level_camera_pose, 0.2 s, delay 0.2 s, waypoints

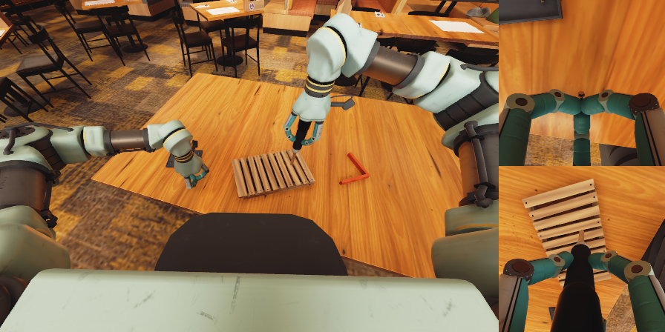R 158 360 367, 1 100 -1, -52 0 -85, 22, tips 0 -20 146, 14 8 146, -19 11 146. L -210 568 340, 0 100 0, 91 0 42, 0, tips 0 7 132, 7 -5 132, -7 -4 132. Base. Camera 602, 0 81 58, 100 0 0
R539590342501600499448500415022t500500500i500500500m500500500 L448642335500600500591500542000t500500500i500500500m500500500 B500500500

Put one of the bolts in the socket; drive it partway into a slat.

R539581342500600500448500415008t500520489i475485483m526484482 L448634335t500497498i496503497m504503497
